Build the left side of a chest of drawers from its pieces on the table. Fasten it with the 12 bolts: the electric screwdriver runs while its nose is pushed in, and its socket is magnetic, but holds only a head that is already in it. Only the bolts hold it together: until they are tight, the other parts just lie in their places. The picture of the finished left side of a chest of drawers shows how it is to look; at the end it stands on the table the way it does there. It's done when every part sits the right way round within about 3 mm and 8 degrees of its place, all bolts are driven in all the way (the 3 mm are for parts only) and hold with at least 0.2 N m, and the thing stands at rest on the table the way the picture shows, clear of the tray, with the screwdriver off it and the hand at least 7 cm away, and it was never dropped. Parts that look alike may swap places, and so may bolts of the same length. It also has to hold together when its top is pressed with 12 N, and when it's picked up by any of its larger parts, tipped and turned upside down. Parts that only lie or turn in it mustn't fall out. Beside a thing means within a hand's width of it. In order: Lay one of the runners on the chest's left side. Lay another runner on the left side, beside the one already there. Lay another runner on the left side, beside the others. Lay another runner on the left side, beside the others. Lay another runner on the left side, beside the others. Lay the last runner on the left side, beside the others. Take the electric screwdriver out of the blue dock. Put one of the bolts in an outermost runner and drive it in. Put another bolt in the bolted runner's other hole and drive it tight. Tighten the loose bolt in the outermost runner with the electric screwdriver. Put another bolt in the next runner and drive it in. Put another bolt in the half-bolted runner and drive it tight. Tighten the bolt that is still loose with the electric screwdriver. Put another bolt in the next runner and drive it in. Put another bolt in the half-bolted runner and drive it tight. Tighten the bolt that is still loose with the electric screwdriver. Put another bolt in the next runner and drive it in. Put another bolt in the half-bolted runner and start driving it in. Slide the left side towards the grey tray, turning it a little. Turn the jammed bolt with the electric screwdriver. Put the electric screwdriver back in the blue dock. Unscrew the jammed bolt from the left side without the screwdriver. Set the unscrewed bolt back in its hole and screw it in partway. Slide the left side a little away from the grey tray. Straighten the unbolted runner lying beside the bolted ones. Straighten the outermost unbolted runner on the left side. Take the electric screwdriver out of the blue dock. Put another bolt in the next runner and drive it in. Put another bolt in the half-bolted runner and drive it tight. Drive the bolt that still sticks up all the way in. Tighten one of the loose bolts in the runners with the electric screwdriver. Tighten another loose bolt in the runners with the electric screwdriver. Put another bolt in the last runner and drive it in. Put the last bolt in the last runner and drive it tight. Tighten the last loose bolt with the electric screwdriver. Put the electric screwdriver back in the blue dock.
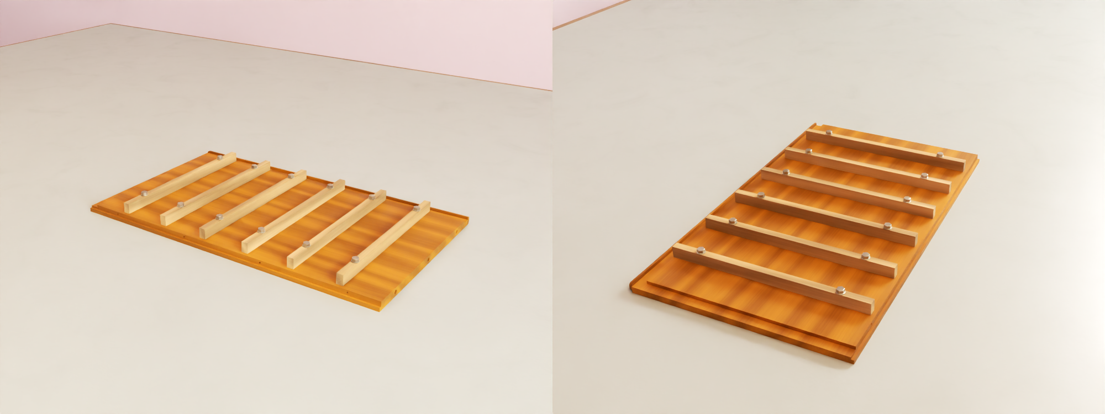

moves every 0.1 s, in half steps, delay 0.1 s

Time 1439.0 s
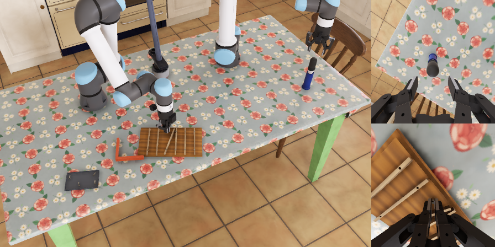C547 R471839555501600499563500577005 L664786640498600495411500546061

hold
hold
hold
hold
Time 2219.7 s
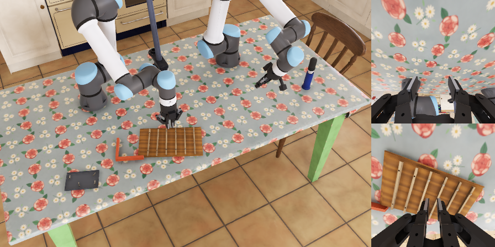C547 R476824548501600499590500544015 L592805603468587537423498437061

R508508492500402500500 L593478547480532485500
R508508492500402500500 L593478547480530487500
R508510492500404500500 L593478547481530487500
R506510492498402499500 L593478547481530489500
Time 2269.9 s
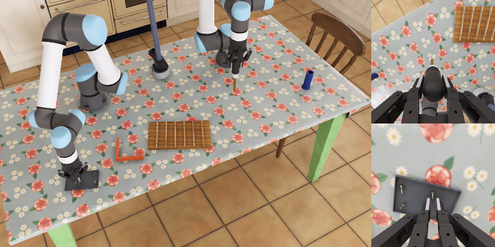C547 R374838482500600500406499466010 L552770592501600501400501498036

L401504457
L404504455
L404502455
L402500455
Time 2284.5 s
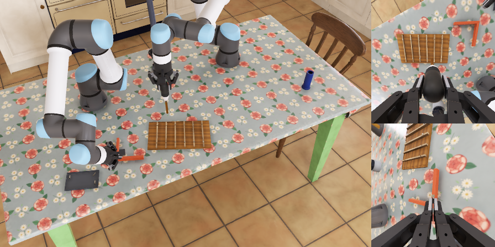C547 R422824504535574558519555419001 L472772558500600500400500498036

R571498538514464449500 L500500491500498500500
R571500538513466447500 L500502480500494500500
R569502537513472445500 L498504464499488502500
R570504535514476443500 L497504448498480504500
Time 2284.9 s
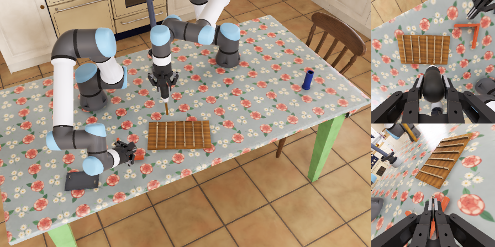C547 R437823512541553574559546434001 L472773555500600500400500494036

R571508533512480442500 L497508437499474502500
R573510532511482439500 L495508432497470501500
R573512532511486441500 L493510440497474503500
R575514537511492446500 L495514456497482501500
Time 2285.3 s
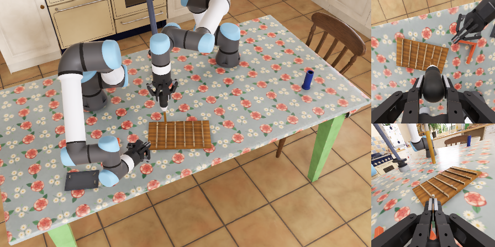C547 R453825519546528584583520448001 L471775542499600499403498475036

R569516548509496460500 L498516475497490501500
R554520556505498478500 L499518488
R537518551502500490500 L499520497
R524512539 L499520502
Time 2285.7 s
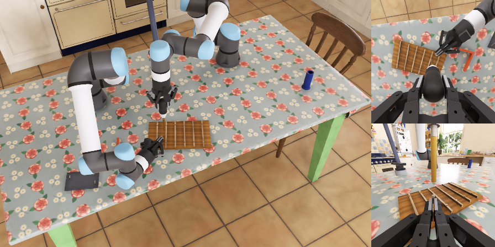C547 R466829530547512587588501452001 L470779536498600498405497468036

R514506524 L499512502
hold
R500502500
hold
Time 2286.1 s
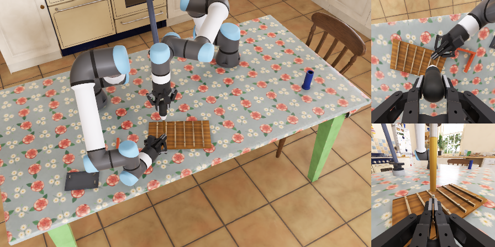C547 R469830534548512587588500452001 L470782537498600498405497469036

hold
R500500500
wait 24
L500500500
L502502501
L502506501
L500506500
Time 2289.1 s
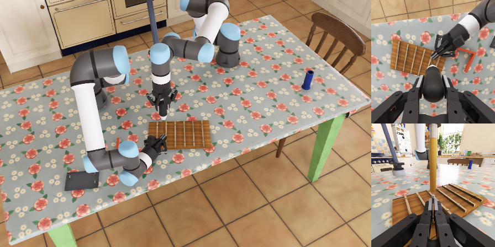C547 R469830534548512587588500452001 L470782537498600498405497469036

L500506500
R500498500 L500504500
L500504500
L500502500
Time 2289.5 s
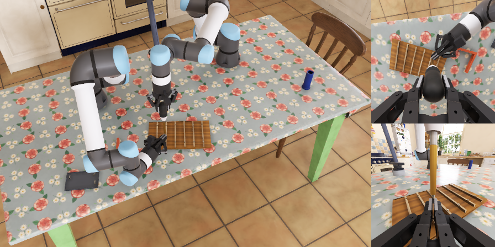C547 R469830534548512587588500452001 L470784537498600498405497469036

L500502500
L500502500
L500502500
L500502500
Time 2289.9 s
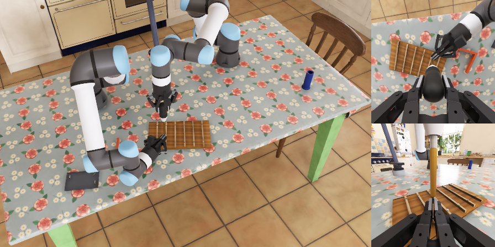C547 R469830534548512587588500452001 L470785537498600498405497469036

R500500500
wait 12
L500500500500492500500
L499500502500478500500
L497500501500470500500
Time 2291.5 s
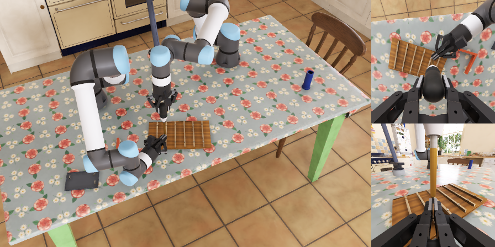C547 R469830534548512587588500452001 L470785537498600498407497464036

L498500499500468500500
L499500497502468501500
L501500498502470501500
L503498499499470502500
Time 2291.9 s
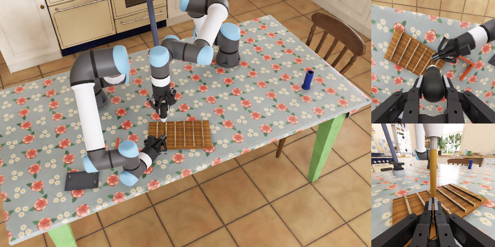C547 R469830534548512587588500452001 L470785537499600498418498442036

L502498501499468502500
L500498500500468500500
L499500502500470500500
L499500502500494500500
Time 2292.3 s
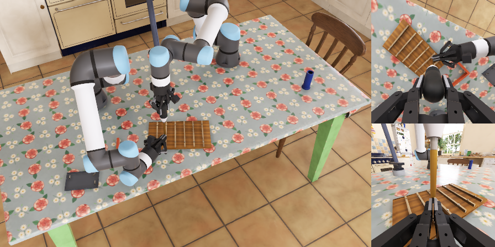C547 R469830534548512587588500452001 L470785537500600498434498425036

L498500499500532500500
L498500499500556500500
L500500500499564502500
L500500500499564502500
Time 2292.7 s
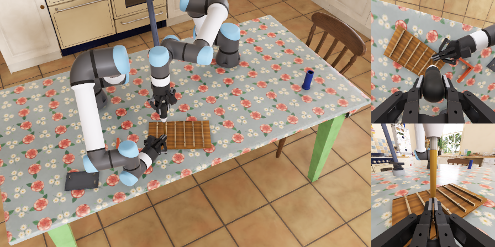C547 R469830534548512587588500452001 L470785537499600498417498444036

L500500500500564500500
L500500500500564500500
L499498497497564501500
L499498497497562501500
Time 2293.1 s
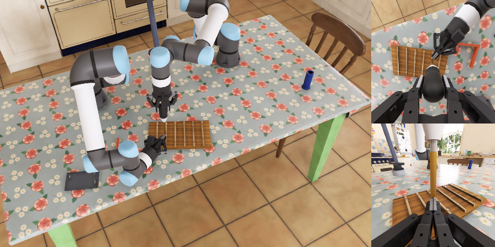C547 R469830534548512587588500452000 L470786537498600499401498490036

R500500500 L500498500500484500500
hold
hold
hold
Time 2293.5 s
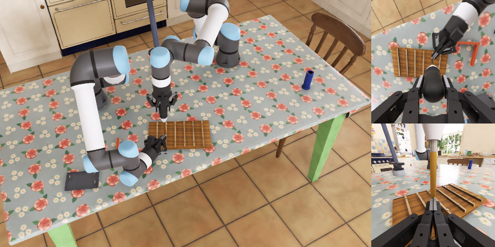C547 R469830534548512587588500452000 L470786537498600499401498489036

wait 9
R500500500500500500514
R500500500500500500513
hold
hold
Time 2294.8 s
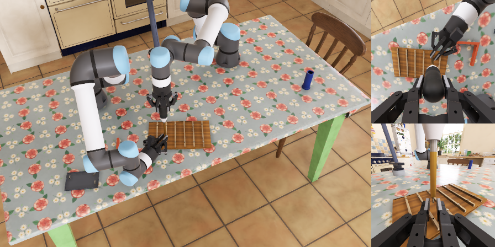C547 R469830534548512587588500452011 L470786537498600499401498489036

hold
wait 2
R495498491
R488498482
R476500485491506505500
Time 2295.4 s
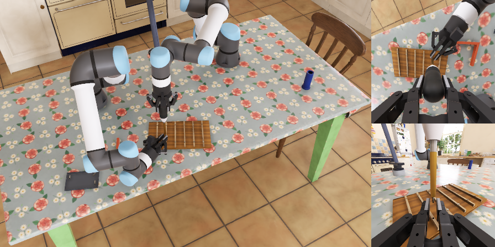C547 R468830533548512587588500452013 L470786537498600499401498489036

R464502502482512512500
R461504518473518517500
R464508532466524522487 L500498500
R467508540465526526500 L500506500500502500500
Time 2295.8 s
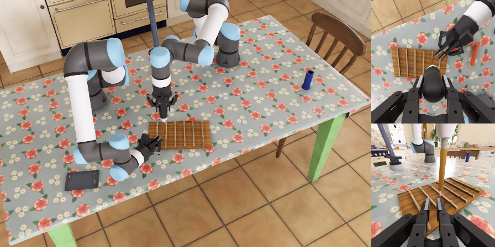C547 R461830533553525581583500445013 L470786537498600499401498489036

R468508543466526529500 L501516498498506499500
R467516540467524529500 L502526496497510501500
R470522537471522527500 L499530497497512501500
R477526527480516520500 L498528499497510501500
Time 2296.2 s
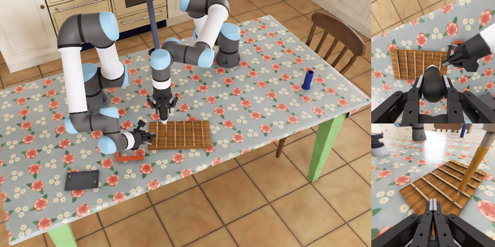C547 R454833542559553560571500430000 L470789536498600498400498493036

R489528515488508512500 L500522500
R496524505 L500510500
R499518502 L500502500
R500510500 L500498500
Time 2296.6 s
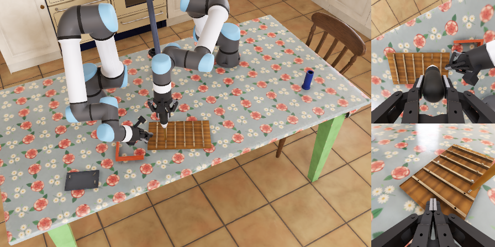C547 R451839546558564550565500424000 L470794536497600497400497498036

R500504500
hold
hold
R500500500
hold
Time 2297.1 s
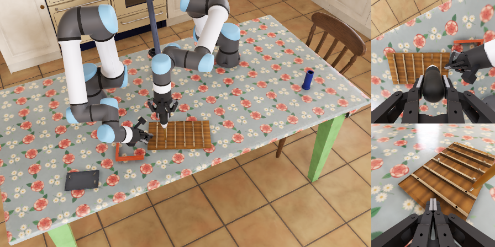C547 R451840546558565550566500425000 L470794536497600497400497498036

R500502500
R500504500
R500506500
R500506500
R500506500
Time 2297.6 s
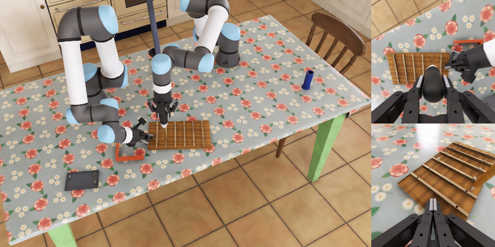C547 R451841546558564550566500425000 L470794536497600497400497498036

R500508500
hold
hold
hold
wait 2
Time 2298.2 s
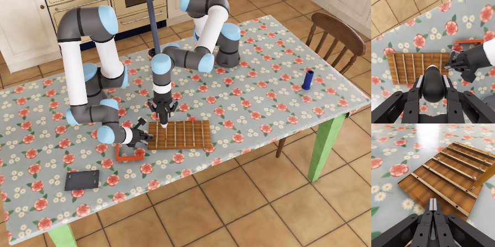C547 R451841546558564550566500425000 L470794536497600497400497498036

hold
hold
hold
hold
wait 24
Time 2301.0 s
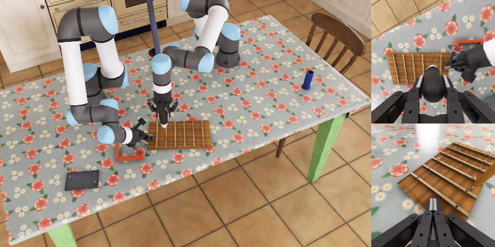C547 R451841546558564550566500425000 L470794536497600497400497498036

hold
hold
hold
hold
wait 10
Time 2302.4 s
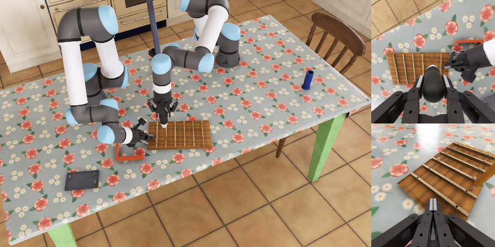C547 R451841546558564550566500425000 L470794536497600497400497498036

hold
L501502503
L501504507
L499504506
L499504502
